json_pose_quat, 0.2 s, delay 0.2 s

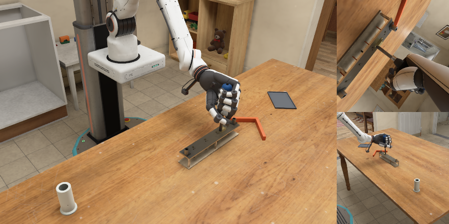R 802 -153 165, 62 -76 -17, 73 65 -23, 0, tips 49 92 145, 29 58 91, 8 55 93, -13 49 88, -29 46 85. Base. Camera 1249 -845 717, -59 59 -55, 70 72 1
{"arm": {"position": [0.802, -0.153, 0.165], "rotation": [0.544, 0.245, 0.726, -0.341], "gripper": 0.000, "thumb": [0.049, 0.092, 0.145], "index": [0.029, 0.058, 0.091], "middle": [0.008, 0.055, 0.093], "ring": [-0.013, 0.049, 0.088], "little": [-0.029, 0.046, 0.085]}, "base": [0.000, 0.000, 0.000]}

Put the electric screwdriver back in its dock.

{"arm": {"position": [0.801, -0.152, 0.172], "rotation": [0.543, 0.244, 0.728, -0.339], "thumb": [0.049, 0.093, 0.145], "index": [0.029, 0.066, 0.084], "middle": [0.007, 0.065, 0.083], "ring": [-0.015, 0.057, 0.076], "little": [-0.031, 0.054, 0.069]}}
